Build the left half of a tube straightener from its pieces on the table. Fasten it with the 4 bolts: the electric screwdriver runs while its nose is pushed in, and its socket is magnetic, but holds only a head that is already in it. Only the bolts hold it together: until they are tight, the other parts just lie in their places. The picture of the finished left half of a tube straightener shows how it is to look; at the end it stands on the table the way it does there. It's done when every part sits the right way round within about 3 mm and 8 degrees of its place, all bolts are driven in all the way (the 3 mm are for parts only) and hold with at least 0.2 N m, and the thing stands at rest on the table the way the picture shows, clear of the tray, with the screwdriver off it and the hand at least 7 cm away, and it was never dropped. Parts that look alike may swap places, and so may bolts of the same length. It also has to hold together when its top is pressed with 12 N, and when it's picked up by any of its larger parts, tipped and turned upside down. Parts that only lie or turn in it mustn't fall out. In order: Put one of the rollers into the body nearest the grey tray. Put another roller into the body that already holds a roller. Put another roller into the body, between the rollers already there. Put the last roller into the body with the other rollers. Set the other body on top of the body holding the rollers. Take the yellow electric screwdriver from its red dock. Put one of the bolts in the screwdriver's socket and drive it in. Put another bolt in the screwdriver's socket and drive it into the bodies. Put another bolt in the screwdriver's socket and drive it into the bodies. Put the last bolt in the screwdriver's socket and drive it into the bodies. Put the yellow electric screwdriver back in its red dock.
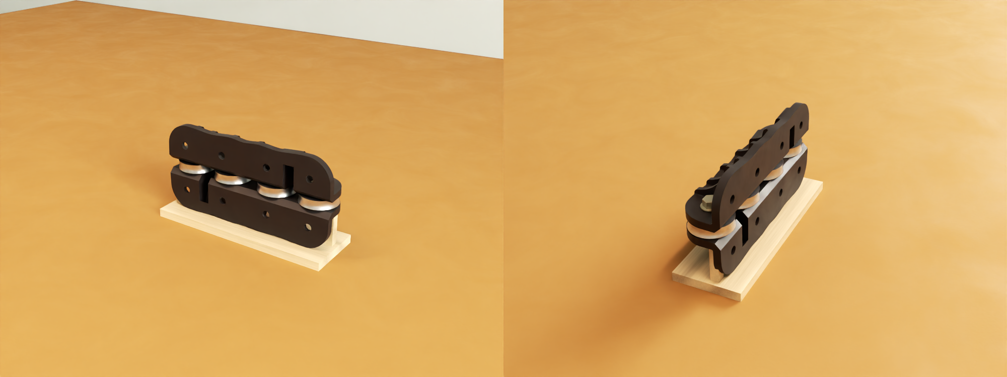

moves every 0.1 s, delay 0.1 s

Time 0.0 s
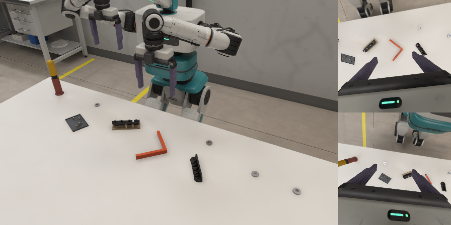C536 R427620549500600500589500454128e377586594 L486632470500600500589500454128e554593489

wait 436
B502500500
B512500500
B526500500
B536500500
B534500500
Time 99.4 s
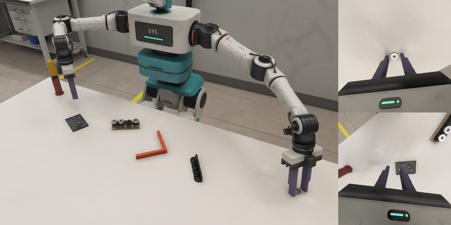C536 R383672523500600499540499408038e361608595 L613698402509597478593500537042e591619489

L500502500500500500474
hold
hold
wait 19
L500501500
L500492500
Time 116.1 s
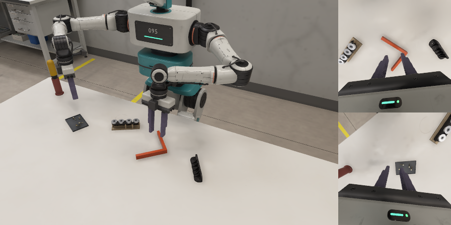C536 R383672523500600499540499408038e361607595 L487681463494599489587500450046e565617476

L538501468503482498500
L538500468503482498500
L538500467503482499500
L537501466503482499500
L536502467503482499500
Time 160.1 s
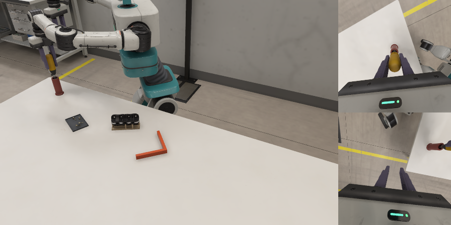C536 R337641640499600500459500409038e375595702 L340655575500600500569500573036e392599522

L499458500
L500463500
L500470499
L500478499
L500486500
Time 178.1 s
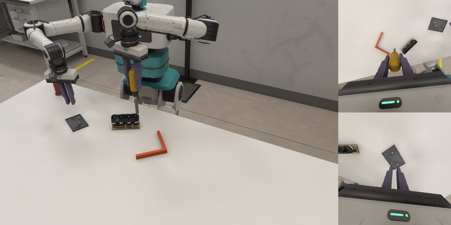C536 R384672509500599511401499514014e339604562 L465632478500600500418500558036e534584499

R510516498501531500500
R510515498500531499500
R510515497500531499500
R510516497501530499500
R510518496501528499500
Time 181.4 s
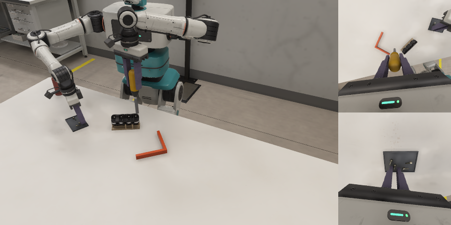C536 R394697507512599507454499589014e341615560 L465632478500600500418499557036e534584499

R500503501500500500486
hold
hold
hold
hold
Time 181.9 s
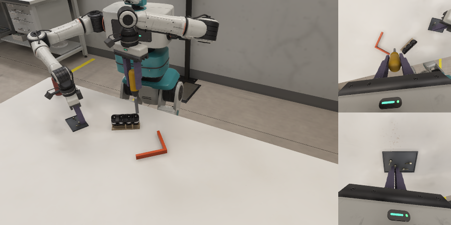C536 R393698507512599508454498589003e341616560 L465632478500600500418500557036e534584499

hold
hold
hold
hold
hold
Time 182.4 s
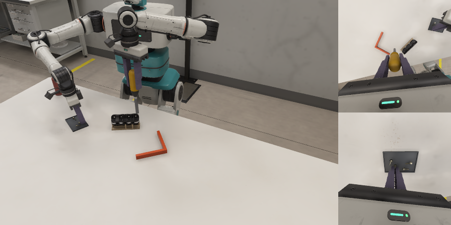C536 R393698507512599508454499589004e341616560 L465632478500600500418500557036e534584499

R500503500
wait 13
R500502500
R500496500 L498499501501500501500
R500486500 L495500502502500502500
R502473499499495502500 L492500503502500504500
R504465498498488504500 L490500504502501505500
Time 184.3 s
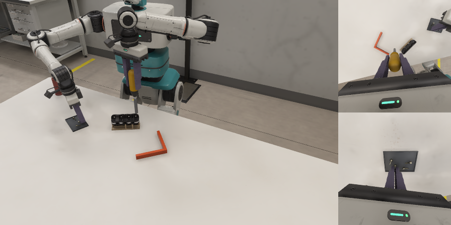C536 R393695507512599507454499589004e341615561 L464632478498600502418497557036e534585499

R507471497496481506500 L488500505503501506500
R508483496495475507500 L486500505504500507500
R510492496493473507500 L483500506505500509500
R510495495492473507500 L481500507505500510500
R511497494491473506500 L481500507505500509500
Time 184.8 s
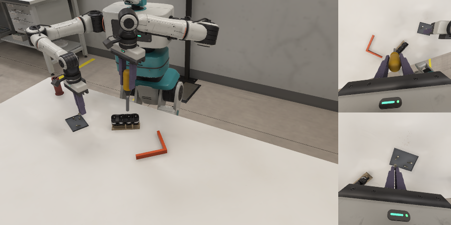C536 R397683505499600500424499565004e344608557 L456633481485599508420483557036e534588498

R512498494491473505500e502494498 L482499506505500508500
R513497494490473503500 L483500506505500508500e500506499
R513496495490473502500 L485500505504500508500
R514496495490473501500 L487500505503500507500
R514498495490473501500 L488502504503500505500
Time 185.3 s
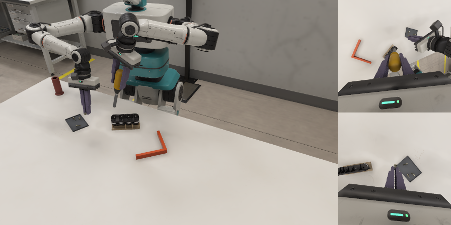C536 R403681501495598480402499519004e344605556 L447633484470594517424465555036e534592497

R514497494489473499500 L490501503503499504500
R515497495489472498500 L492502503502500503500
R516496496490472497500 L494503503501500502500
R516496496490473496500 L496503502
R517496496490473495500e489503516 L498503501
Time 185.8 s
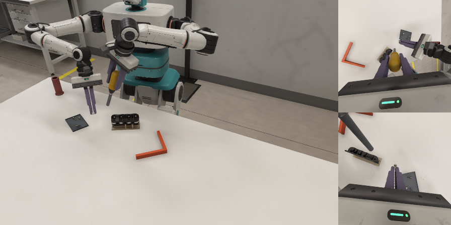C536 R411680498513592463406499466004e339607562 L442635486463591521426458553036e534595497

R518496497491473494500 L499503501
R517496498493474493500
R515497499494476493500
R512497499494479494500
R510498500496483495500
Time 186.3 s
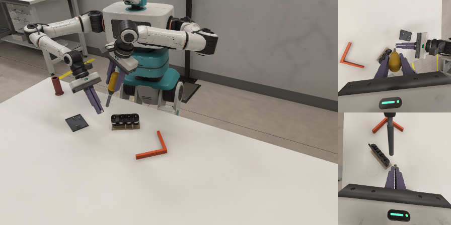C536 R420678496542583463433500425004e335610569 L441636486463591521426458553036e534595497

R508496499497488496500
R506495500498492497500
R503496500499496499500
R501499500
hold
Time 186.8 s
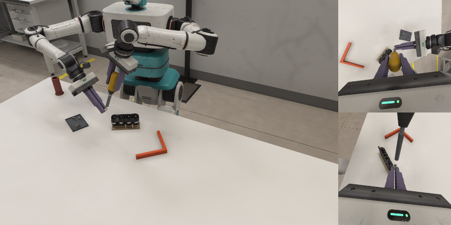C536 R424676496554578469450500413004e335612570 L441636486463591521426458553036e534595497

hold
hold
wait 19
R502496499
R504491497499500499500
R505490497
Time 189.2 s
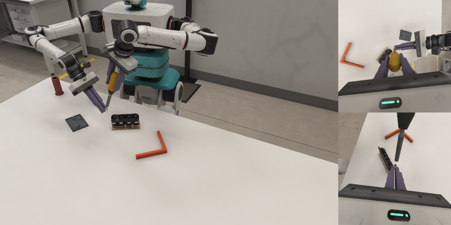C536 R425675495554578469450500413004e335612569 L441636486463591521426458553036e534595497

R504492498
R503493499
R502495499
R501497500
R499498500
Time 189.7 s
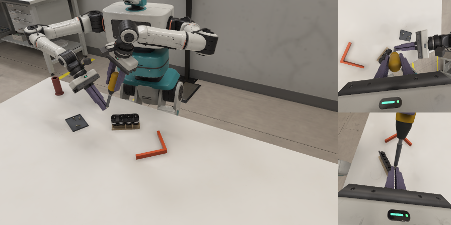C536 R427671495555577468450500413004e336611568 L441636486463591521426458553036e534595497

R499498500499500498500 L500499500500500501500
R500499501498500496500
R502500500495500492500
R503499499493500488500
R503498498494500489500 L500500500498505501500
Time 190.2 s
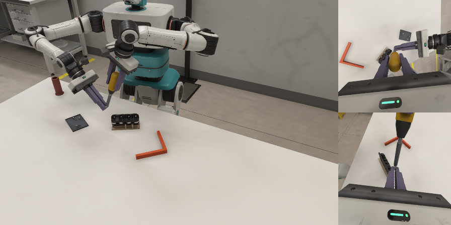C536 R427671494562570464450499413004e334613571 L441636486463590522427457553036e534595497

R503497498496500494500 L500500500495512503500
R502497498498500497500 L500501500493516504500
L500499500493517504500
L500499500493517504500
L500500500493517504500
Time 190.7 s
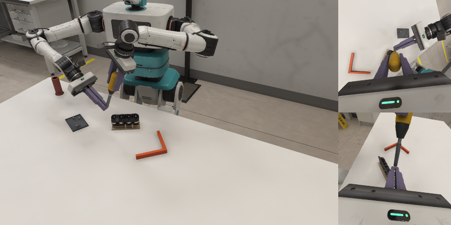C536 R428670494568563461450500413003e332618576 L441636486463590521445460573036e534597496

L500500500493517504500
L500500500493517504500
L500499500493517504500
L500499500493517504500
L500500500493516504500
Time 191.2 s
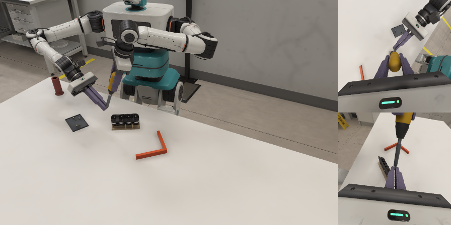C536 R428670494567563461450500413004e332618576 L441636486463590522475468592036e533598496

L500500500494516504500
L500500500493517504500
L500500501493517504500
L500500500493517504500
L499500500493516503500
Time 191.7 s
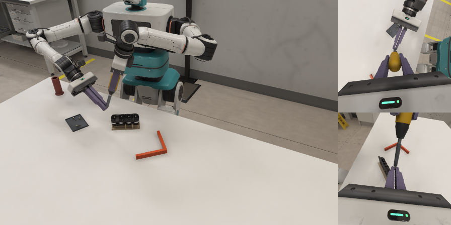C536 R428670494567563461450500413004e332618576 L441636486463590522508480598036e533600496

L499500500495511502500
hold
hold
L500500500500500500500
hold
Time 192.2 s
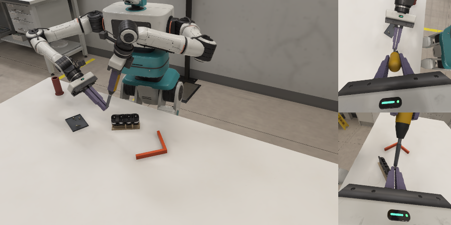C536 R428670494567563461450500413004e332618576 L441636486464591522522486596036e532601496

hold
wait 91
R500499500500500500514
R501500500500500500511
hold
hold
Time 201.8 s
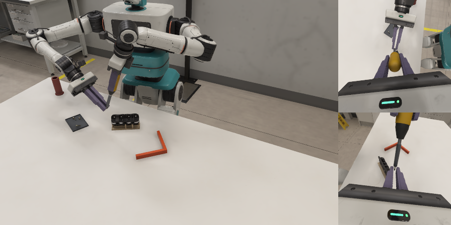C536 R428670493567563461450500413017e333618576 L441636486464591522522486596036e532601495

hold
R495497503 L505496499
R490492506500499500531 L512494496500500499500
R489495506501493503500 L520498500498501493500
R493505504503485508500 L528508508496502485500
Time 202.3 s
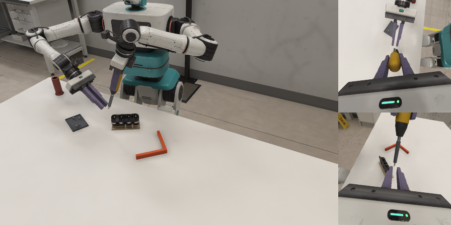C536 R425668495568563462452500412015e332617578 L444635485466592521522486597036e533601496

R498510501504478510500e513497471 L530515513495503481500
R501513500504475511500 L529517514496503481500e496490500
R503517499503476512500 L522517512497502485500
R505520499501477512500 L513517509498501491500
R509523500500482509500 L506516505500501496500
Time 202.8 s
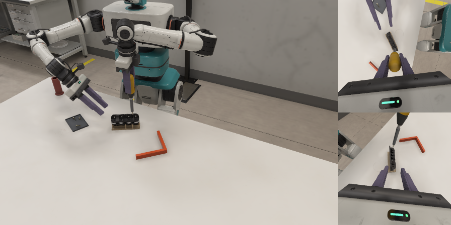C536 R425675495563578495492500400046e339615563 L458644492496599514522487597036e533596496

R514523500500490505500 L502511502
R516522502500496503500 L500506501500500500500
R515519501
R513514500
R509509500
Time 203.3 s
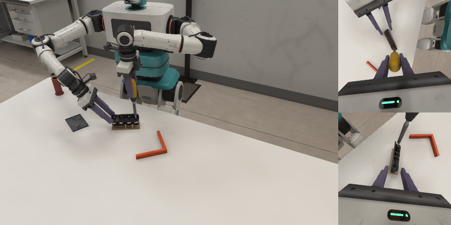C536 R433687496557582503507500400046e349620552 L459649493499599514522486597036e533598496

R506505500
hold
hold
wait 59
R501501500
R504504501
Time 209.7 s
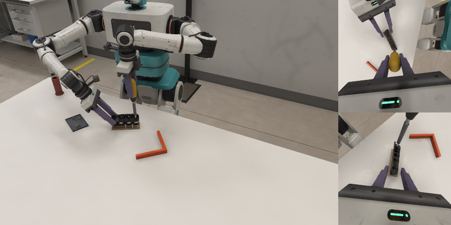C536 R435688496557582503506500400046e350620552 L459649493499599514522486597036e533598496

R507508501
R510510501
R510510501
R507508500
R504505500
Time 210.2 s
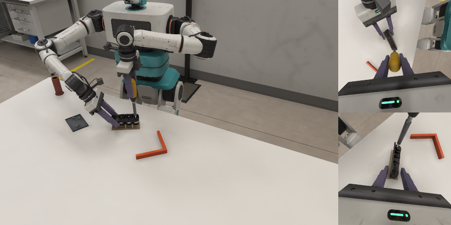C536 R439692496557582503506500400046e352623550 L459649493499599514522486597036e533598496

R502502500
hold
R500500500500500500481
hold
hold
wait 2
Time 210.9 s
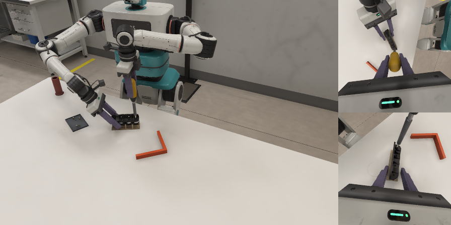C536 R440694496557582503506500400042e353623550 L459649493499599514522486597036e533598496

hold
hold
hold
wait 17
L500501500
L500504499
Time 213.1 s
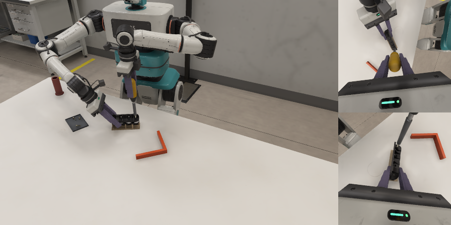C536 R440694496557582503506500400028e353623550 L459649493499599514522486597036e533598496

L500505500
L500503500
L500502500
hold
L500500499
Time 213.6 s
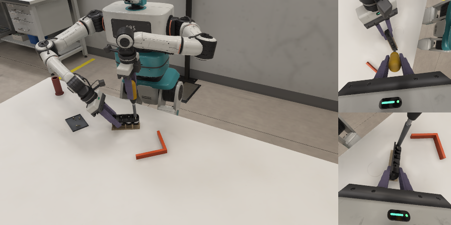C536 R440694496557582503506500400028e353623550 L459651493499599514522486597036e533599496

L500500499
L500499499499500500500
L500499501498500500500
L500499504496500500500
L500499508493500500500
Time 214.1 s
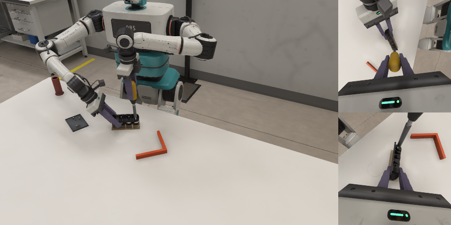C536 R440694496557582503506500400028e353623550 L459652493499599513522487597036e533599496

L499499511492500500500
L499500511492500500500
L499499507495500500500
hold
L500499501
